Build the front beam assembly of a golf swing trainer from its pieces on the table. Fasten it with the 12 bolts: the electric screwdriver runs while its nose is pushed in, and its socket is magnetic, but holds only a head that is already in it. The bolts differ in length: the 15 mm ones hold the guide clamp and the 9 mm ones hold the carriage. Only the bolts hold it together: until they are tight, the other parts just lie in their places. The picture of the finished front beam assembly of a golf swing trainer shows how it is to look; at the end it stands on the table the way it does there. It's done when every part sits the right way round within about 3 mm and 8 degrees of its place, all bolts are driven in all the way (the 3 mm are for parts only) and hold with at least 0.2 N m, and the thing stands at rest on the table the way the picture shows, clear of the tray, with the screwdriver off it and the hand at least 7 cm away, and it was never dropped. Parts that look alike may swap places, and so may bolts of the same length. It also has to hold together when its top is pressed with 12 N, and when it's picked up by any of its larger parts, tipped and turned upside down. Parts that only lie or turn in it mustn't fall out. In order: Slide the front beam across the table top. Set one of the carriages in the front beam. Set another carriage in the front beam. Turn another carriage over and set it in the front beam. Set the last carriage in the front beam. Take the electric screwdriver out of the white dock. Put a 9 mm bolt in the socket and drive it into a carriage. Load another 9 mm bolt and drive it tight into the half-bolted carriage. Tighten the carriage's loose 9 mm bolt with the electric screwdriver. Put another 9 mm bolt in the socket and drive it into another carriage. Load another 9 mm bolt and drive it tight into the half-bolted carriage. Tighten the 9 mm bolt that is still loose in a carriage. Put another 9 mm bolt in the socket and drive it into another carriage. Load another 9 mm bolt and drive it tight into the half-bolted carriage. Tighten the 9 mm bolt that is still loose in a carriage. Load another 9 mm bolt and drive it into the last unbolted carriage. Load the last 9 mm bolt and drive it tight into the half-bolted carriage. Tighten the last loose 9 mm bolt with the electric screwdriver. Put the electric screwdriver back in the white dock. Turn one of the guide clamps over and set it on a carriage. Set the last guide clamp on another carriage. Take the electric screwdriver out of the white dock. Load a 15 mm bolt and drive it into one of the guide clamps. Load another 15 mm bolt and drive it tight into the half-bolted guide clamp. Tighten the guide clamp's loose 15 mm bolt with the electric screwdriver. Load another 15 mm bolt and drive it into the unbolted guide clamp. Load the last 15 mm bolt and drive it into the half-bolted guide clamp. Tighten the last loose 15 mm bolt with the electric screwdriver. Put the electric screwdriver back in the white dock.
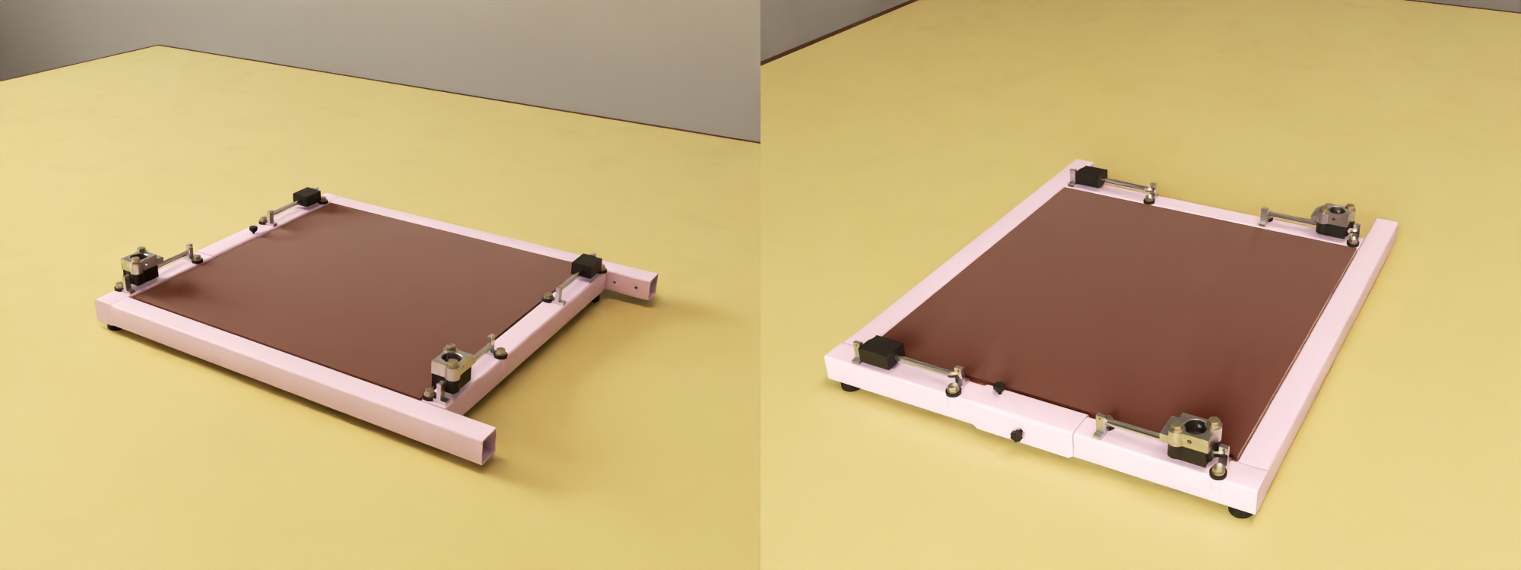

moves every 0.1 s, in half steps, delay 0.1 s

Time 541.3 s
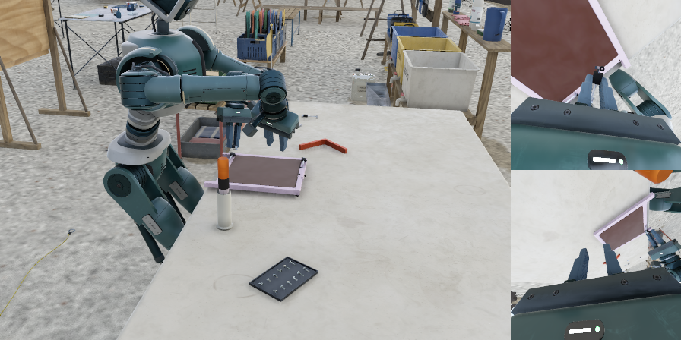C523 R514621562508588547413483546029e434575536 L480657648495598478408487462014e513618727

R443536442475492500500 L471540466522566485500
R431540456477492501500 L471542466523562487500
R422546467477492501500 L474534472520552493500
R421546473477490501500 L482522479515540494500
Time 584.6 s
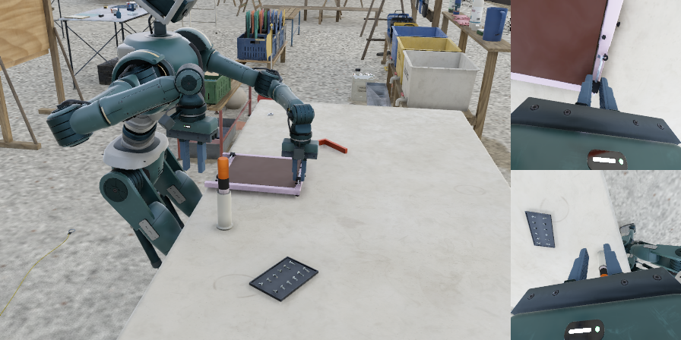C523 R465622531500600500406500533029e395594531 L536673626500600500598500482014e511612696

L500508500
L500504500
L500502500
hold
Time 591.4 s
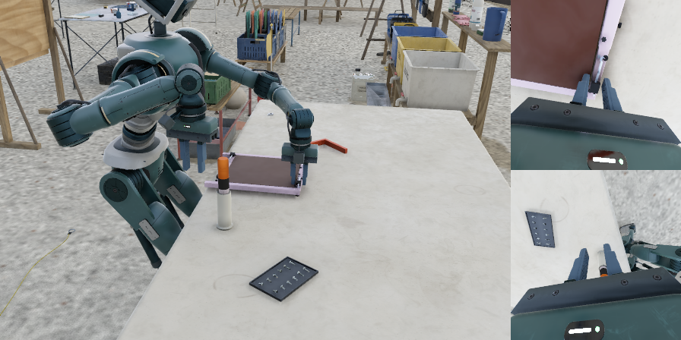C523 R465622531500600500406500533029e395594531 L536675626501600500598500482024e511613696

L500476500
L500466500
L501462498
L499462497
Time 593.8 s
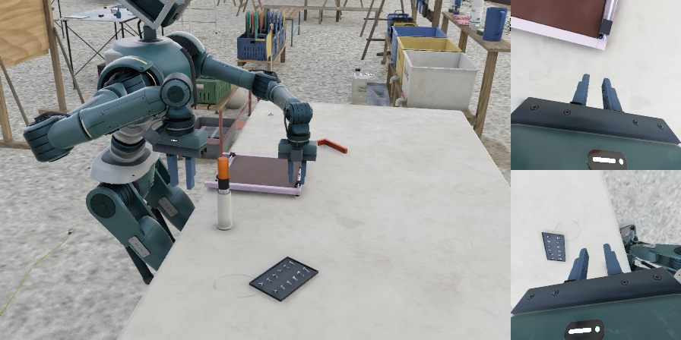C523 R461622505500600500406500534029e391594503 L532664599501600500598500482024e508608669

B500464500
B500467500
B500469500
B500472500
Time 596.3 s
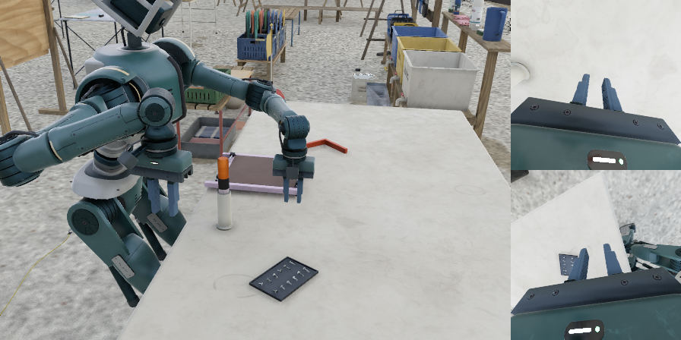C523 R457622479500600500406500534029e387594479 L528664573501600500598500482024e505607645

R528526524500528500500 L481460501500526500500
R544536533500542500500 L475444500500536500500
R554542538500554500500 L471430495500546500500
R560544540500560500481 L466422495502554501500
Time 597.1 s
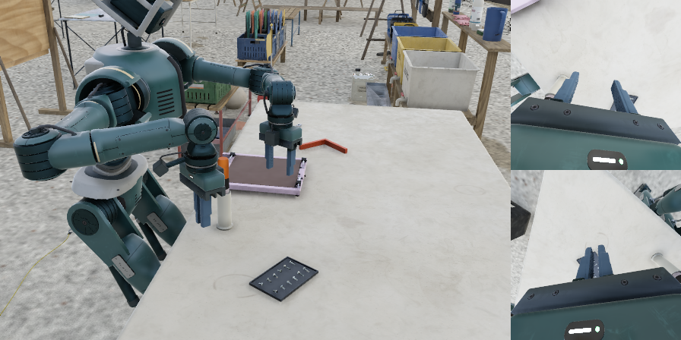C523 R478637493499600501452499588009e407588474 L516636572501600500568499427060e507593646

R563552548500564500500e578490499 L449438493502554501500e498428495
R565550549501564498500 L439456492500554500500
R564550546501566498500 L424476489500556500500
R567546545499566497500 L416486484500556500500
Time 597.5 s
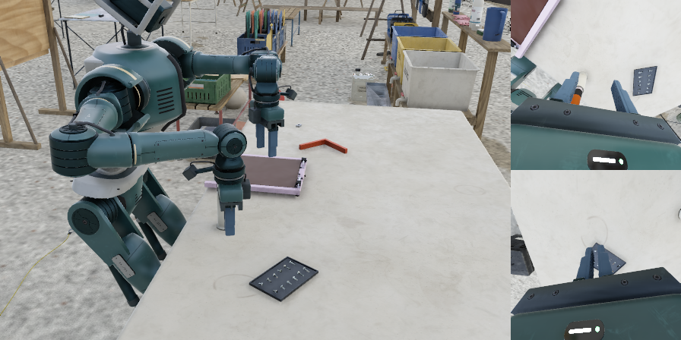C523 R492649504499600501497499600009e424587475 L505624571500600500534500406060e507582644

R566548547498564499500e585500519 L414500487502554501500
R564548546500562500500 L423506490501550503500e492486482
R558546540500558500500e571508525 L438510494499540502500e492476489
R547542535501550498500 L450508496500530500500
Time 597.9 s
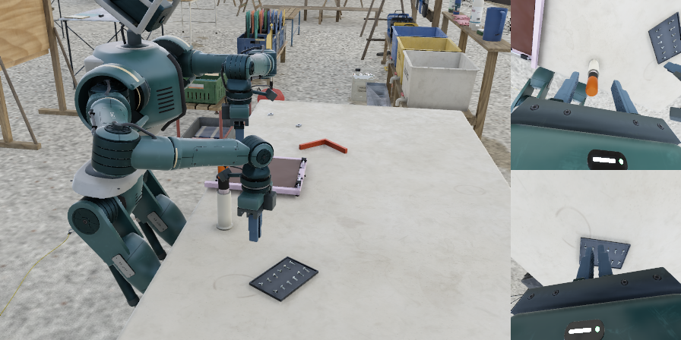C523 R506660513499600501543500590009e442590480 L488625568500600500495500400060e505580640

R535524523499536497500 L471502498500518500500
R519522515500522500500 L489504499499508502500
R511510506500510500500
L502500501500500500500
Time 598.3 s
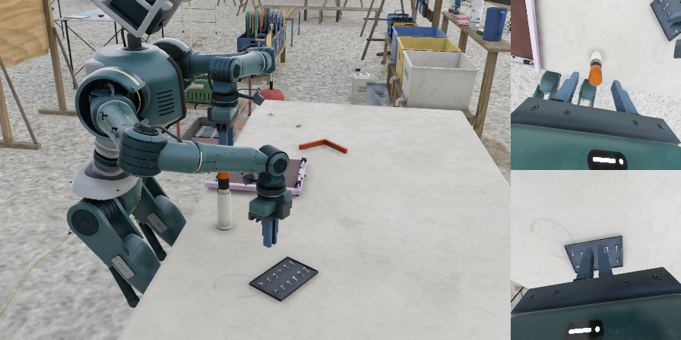C523 R512665518500600501563500578009e448590482 L482625568500600500483500401060e505579639

hold
hold
L500500500
hold
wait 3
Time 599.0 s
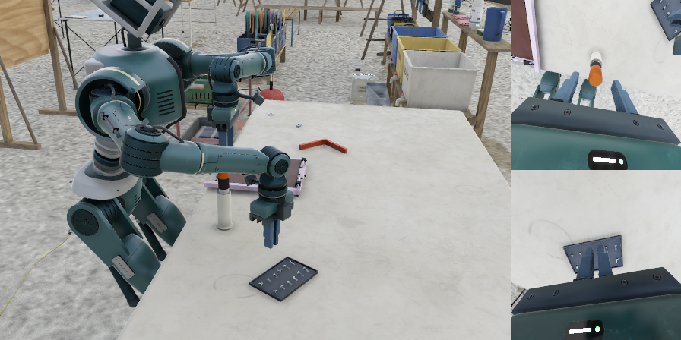C523 R512665518500600501563500578009e448590482 L482625568500600500483500401060e505579639

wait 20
L500502500
L499504502
L496512503
L493522501
L491532500
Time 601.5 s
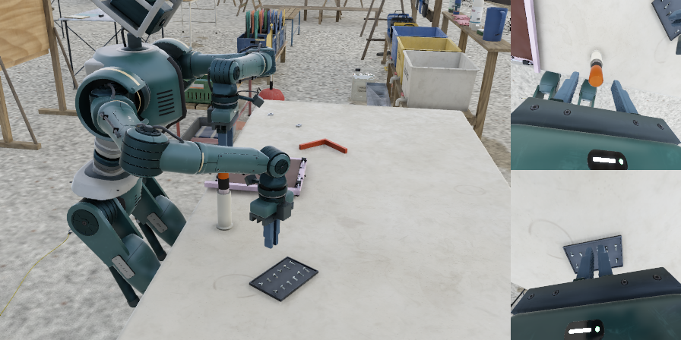C523 R512665518500600501563500578009e448590482 L482628568500600500484500401060e505580639

L492542502
L495552504
L501558503499500502500
L503558499501500503482
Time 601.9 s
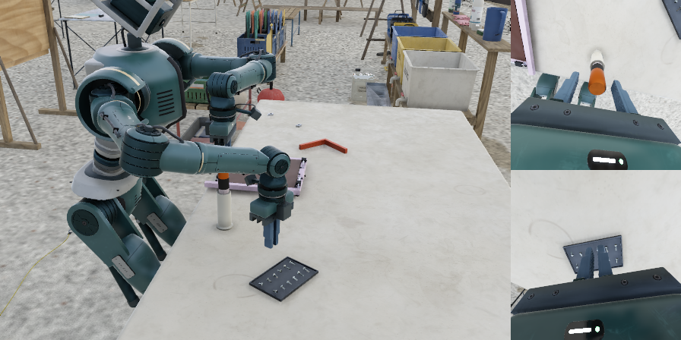C523 R512665518500600501563500578009e448590482 L481638569500600500483500401060e505586640

L501552498
L499542497
L499530497
L499520497
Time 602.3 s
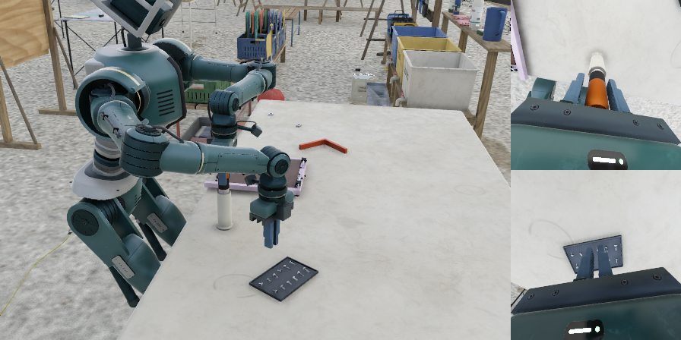C523 R512665518500600501563500578009e448590482 L481648568499600501483500401042e505591639

L498512499
L500508500
hold
L500500500
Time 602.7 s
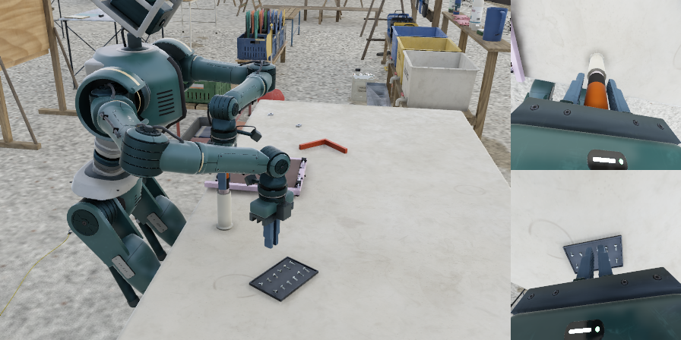C523 R512665518500600501563500578009e448590482 L481649568499600500483500401042e505592639

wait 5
L498502499
hold
L500502500
hold
L500502500
hold
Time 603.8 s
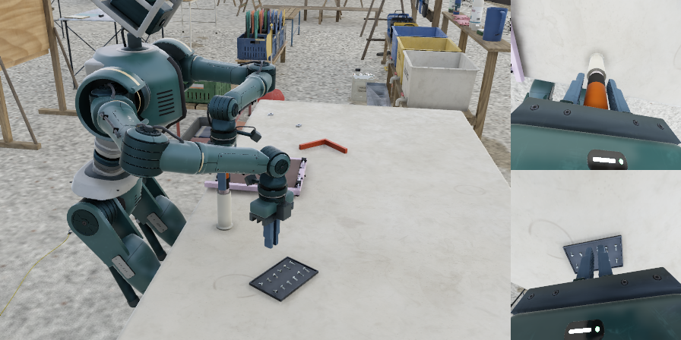C523 R512665518500600501563500578009e448590482 L480650568499600500483500401042e505592639

hold
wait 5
L500502500
hold
L500502500
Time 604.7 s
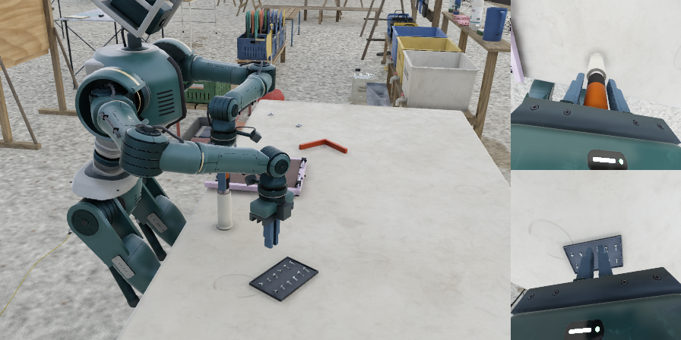C523 R512665518500600501563500578009e448590482 L480650568499600500483500401042e505592639

L500502500
hold
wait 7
L500502500
hold
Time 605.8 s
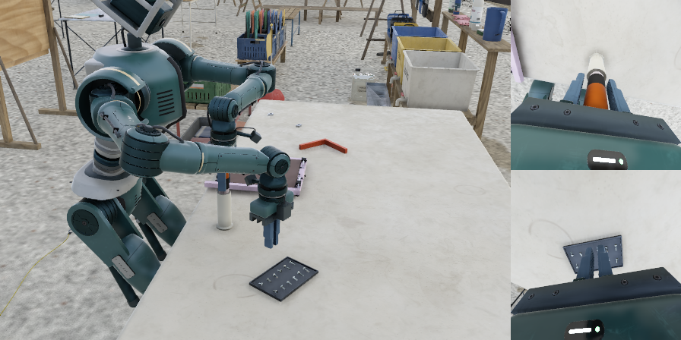C523 R512665518500600501563500578009e448590482 L480651568499600500483500401042e505592639

L500502500
L500502500
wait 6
Le500492500
L500502500500500500460
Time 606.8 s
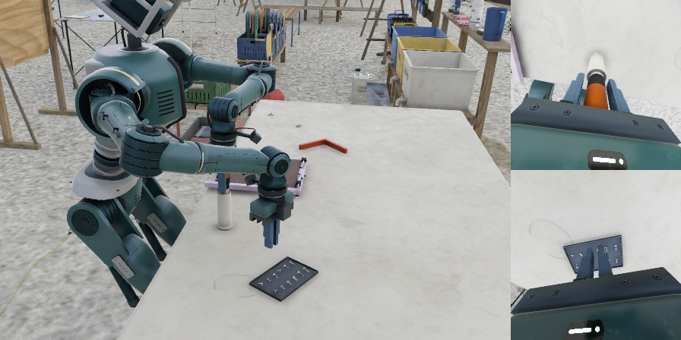C523 R512665518500600501563500578009e448590482 L480651568499600500483500401042e505592639

L500502500500500500460
L500502500500500500461
hold
hold
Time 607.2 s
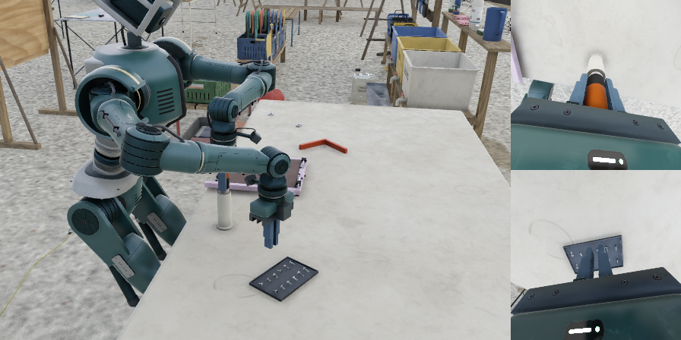C523 R512665518500600501563500578009e449590482 L480651568499600500483500401030e505591638

hold
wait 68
R500502500500494500500 L501496503
R499504497500484500500 L501488503
R498506495500468500500 L500468504
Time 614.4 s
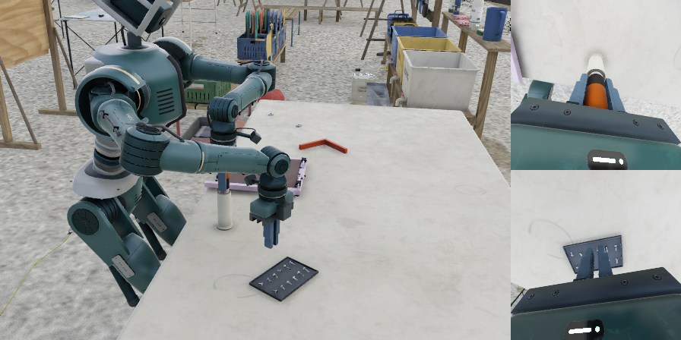C523 R512665517500600501559500581009e448590482 L480650568499600500483500401030e505591639

R499506490501452498500 L501448503
R499508488501438498500 L503434499
R501508485500430500500 L504428497
R501508485500426500500 L502426496
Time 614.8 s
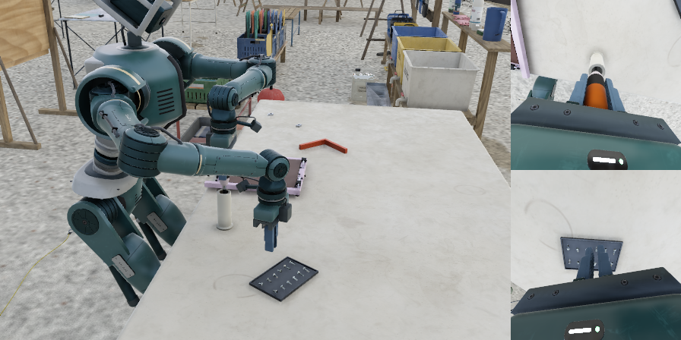C523 R512667516500600501526499597009e447591482 L481639568499600500483500401030e505584639

R503508486500426500500 L499428497
R501510485500426500500 L496430498
R501508485500426500500 L496434500
R500508484500426500500 L496448503
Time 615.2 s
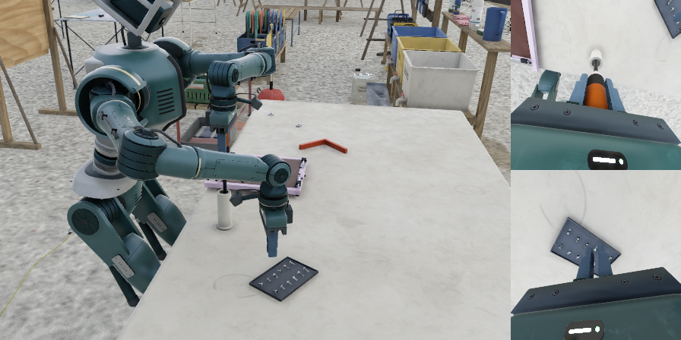C523 R512669513500600501472499596009e447592482 L480624568499600500483500401030e504576638

R499508486500424500500e498496499 L497464501
R501508485500424500500 L500480500
R501508485501424498500 L500492500
R500508487500424500500
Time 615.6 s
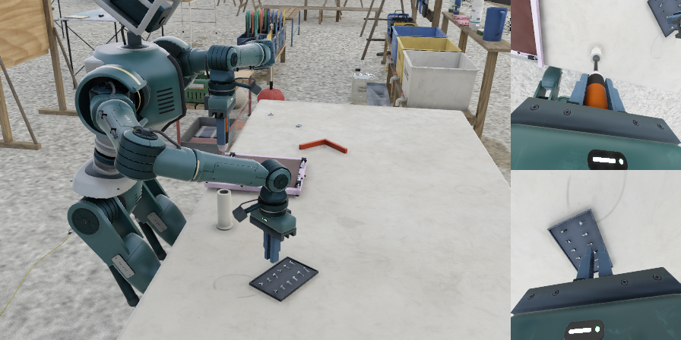C523 R512670509500600500425499567009e446592481 L480617568499600500483500401030e504574638

R500508487500426500500
R502508488500426500500
R500508487500424500500
R500506487500424500500
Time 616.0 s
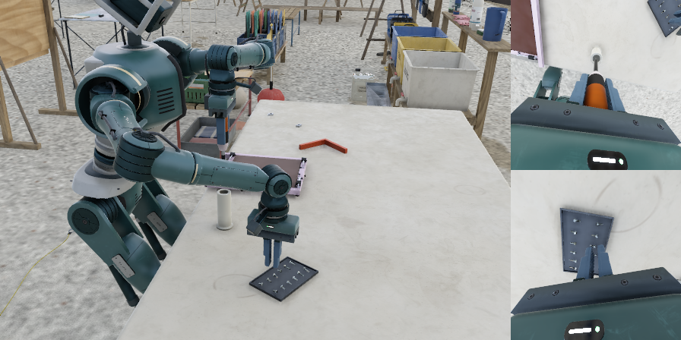C523 R512672506500600500401499517009e446593481 L480617568499600500483500401030e504574638

R501506485500426500500
R500508484500426500500e498496499
R500508484500424500500
R500506487500430500500
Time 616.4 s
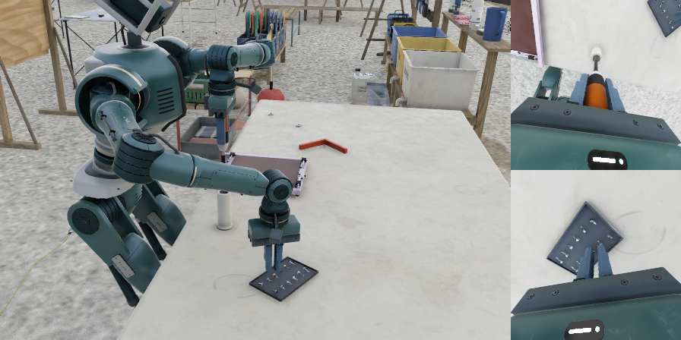C523 R512674503500600500407500463009e445593481 L480618568499600500483500401030e504574638

R499506488500438500500
R500506491500454500500
R501504494500470500500
R499502497500484500500
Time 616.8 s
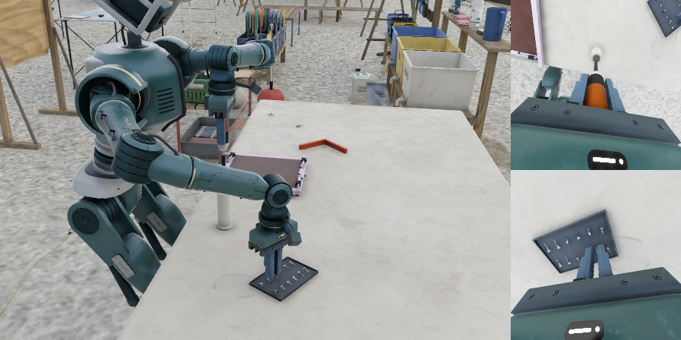C523 R512675500500600500430500429009e445593481 L480618568499600500483500401030e504574638

hold
R500500500
hold
hold
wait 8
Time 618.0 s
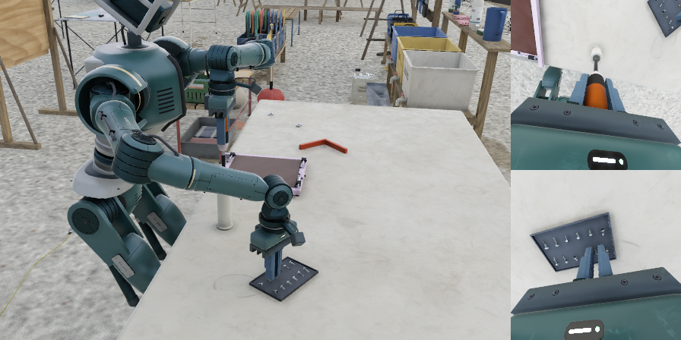C523 R512675500500600500433500426009e445593481 L480618568499600500483500401030e504574638

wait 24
R500502500
R499506502500498500500
R498512504500496500500
R500516504500494500500
R500518504
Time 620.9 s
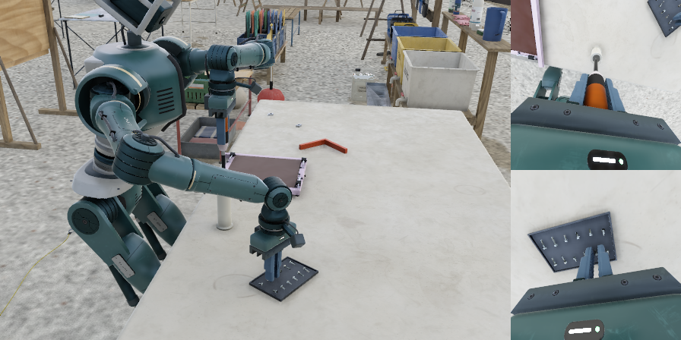C523 R512677501500600500435500424009e446594481 L480618568499600500483500401030e504574638

R500518504501496498500
R499516502
R500514500
R500510500
